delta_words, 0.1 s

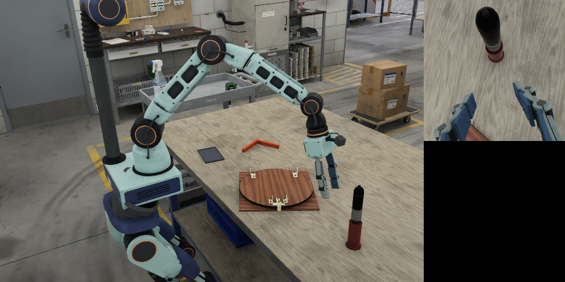R 340 700 1125, 20 96 -18, -63 -1 -78, 64. Base. Camera 1635, -3 41 91, 100 6 0

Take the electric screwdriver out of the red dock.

R right 16 up 10 near 31 tipnear 1 cw 1 tipright 2 B500500500
